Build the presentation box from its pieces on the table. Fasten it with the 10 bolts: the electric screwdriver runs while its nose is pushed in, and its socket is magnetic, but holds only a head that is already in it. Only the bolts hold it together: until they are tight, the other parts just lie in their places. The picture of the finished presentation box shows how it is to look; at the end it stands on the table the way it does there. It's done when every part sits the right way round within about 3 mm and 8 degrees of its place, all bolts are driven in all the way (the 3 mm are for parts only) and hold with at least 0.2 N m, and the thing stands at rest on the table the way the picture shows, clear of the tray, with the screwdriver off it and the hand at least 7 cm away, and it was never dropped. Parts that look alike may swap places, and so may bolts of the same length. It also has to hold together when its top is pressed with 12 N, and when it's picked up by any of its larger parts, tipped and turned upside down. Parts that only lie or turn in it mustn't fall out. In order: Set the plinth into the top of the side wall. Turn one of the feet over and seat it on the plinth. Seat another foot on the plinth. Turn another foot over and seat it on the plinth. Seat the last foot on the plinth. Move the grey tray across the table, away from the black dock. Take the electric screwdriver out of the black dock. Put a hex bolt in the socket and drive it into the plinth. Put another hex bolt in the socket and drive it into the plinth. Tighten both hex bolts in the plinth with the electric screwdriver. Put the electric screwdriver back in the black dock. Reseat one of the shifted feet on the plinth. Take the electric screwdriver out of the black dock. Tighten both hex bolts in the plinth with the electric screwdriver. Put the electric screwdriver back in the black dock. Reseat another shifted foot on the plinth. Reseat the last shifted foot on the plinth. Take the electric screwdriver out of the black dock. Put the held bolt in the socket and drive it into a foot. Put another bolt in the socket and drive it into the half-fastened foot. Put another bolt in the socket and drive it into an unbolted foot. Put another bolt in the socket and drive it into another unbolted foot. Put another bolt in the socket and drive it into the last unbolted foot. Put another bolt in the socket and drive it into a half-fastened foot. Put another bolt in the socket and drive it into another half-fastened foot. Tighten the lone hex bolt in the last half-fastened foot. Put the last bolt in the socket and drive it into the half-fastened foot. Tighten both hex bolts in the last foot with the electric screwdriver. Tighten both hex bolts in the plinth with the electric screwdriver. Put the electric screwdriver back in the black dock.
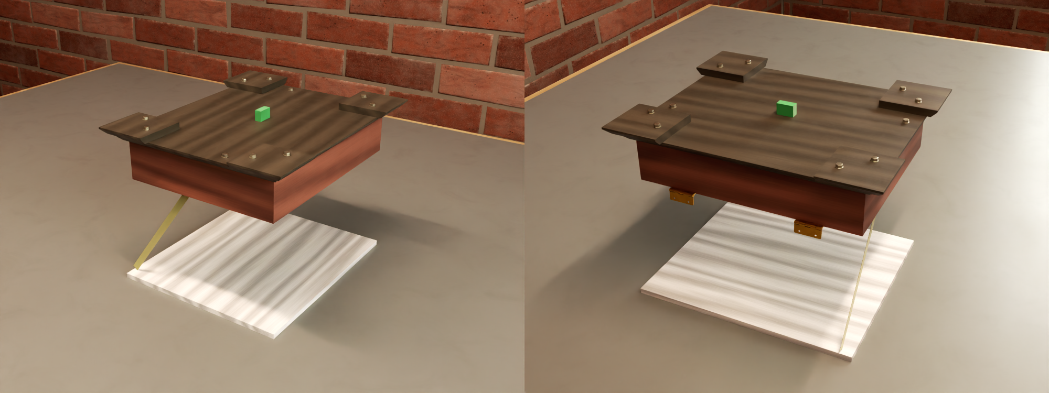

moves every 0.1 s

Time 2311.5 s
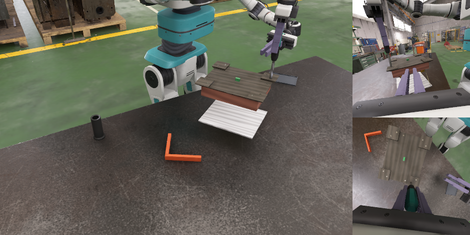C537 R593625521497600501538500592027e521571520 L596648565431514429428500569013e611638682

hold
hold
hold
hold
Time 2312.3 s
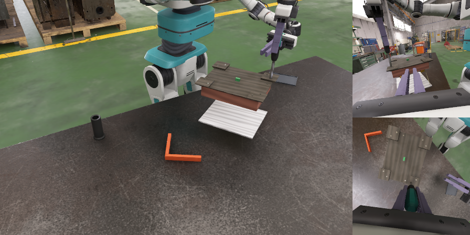C537 R593625521497600501538500592027e521571520 L596648565431514429428500569013e611638682

hold
hold
hold
hold
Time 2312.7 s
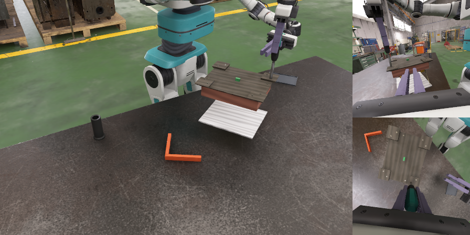C537 R593625521497600501538500592027e521571520 L596648565431514429428500569013e611638682

hold
hold
hold
hold
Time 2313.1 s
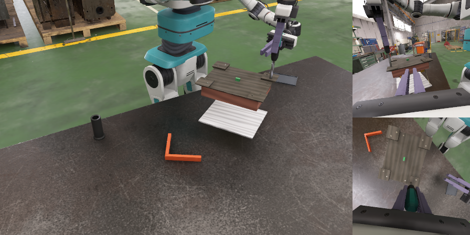C537 R593625521497600501538500592027e521571520 L596648565431514429428500569013e611638682

hold
hold
hold
hold
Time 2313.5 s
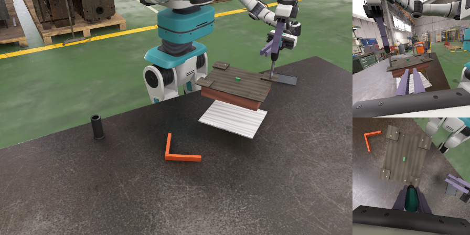C537 R593625521497600502538500592027e521571520 L596648565431514429428500569013e611638682

hold
hold
hold
hold
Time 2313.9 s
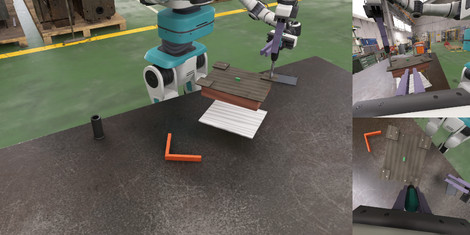C537 R593625521497600502538500592027e521571520 L596648565431514429428500569013e611638682

hold
hold
hold
hold
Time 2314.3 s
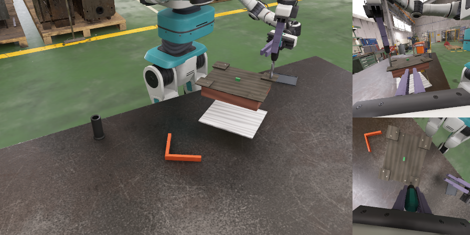C537 R593625521497600501538500592027e521571520 L596648565431514429428500569013e611638682

hold
hold
hold
hold
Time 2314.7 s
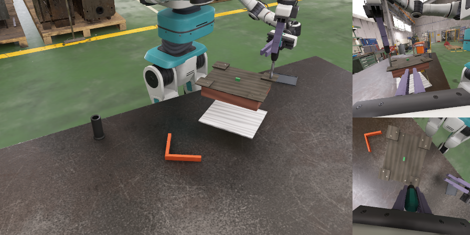C537 R593625521496600501538500592027e521571520 L596648565431514429428500569013e611638682

hold
hold
hold
hold
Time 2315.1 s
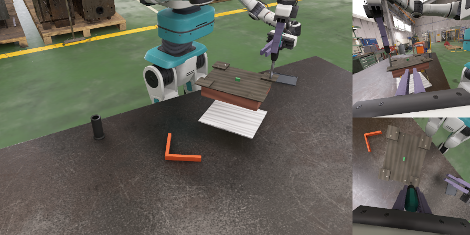C537 R593625521497600502538500592027e521571520 L596648565431514429428500569013e611638682

hold
hold
hold
hold
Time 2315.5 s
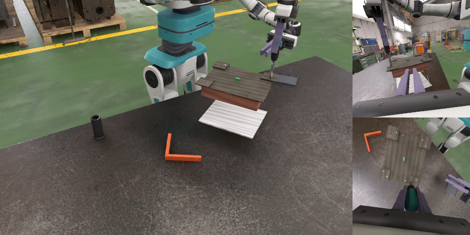C537 R593625521497600502538500592027e521571520 L596648565431514429428500569013e611638682

hold
hold
hold
hold
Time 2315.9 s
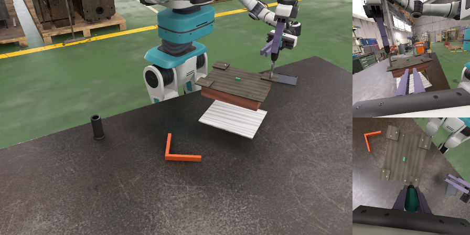C537 R593625521497600501538500592027e521571520 L596648565431514429428500569013e611638682

hold
hold
hold
hold
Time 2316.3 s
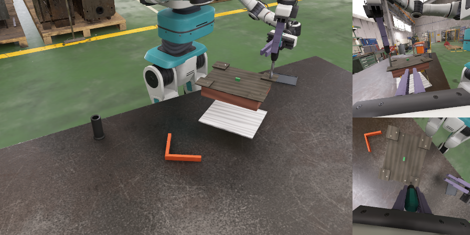C537 R593625521497600501538500592027e521571520 L596648565431514429428500569013e611638682

hold
hold
hold
hold
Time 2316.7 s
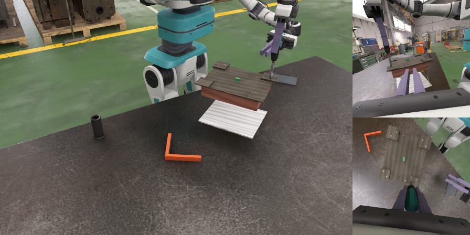C537 R593625521497600501538500592027e521571520 L596648565431514429428500569013e611638682

hold
hold
hold
hold
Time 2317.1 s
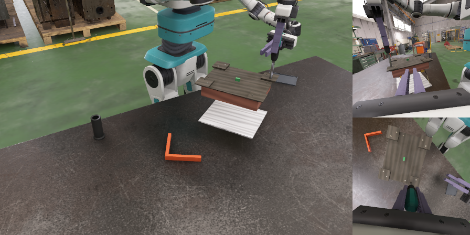C537 R593625521497600501538500592027e521571520 L596648565431514429428500569013e611638682

hold
hold
hold
hold
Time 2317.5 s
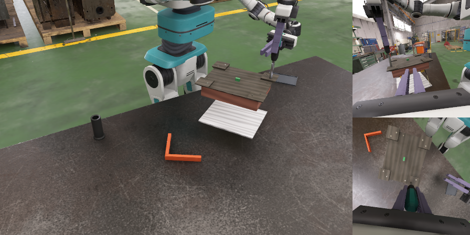C537 R593625521497600502538500592027e521571520 L596648565431514429428500569013e611638682

hold
hold
hold
hold
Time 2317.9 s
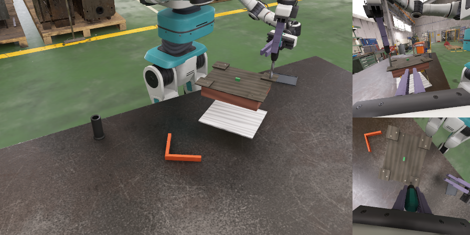C537 R593625521497600502538500592027e521571520 L596648565431514429428500569013e611638682

hold
hold
hold
hold
